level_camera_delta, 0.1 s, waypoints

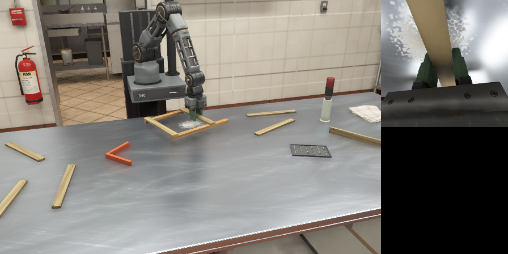R 14 596 1511, 1 100 -1, 82 -1 57, 27. Base. Camera 638, -1 40 92, 100 2 0

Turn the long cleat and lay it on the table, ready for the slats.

R500512499500499501473
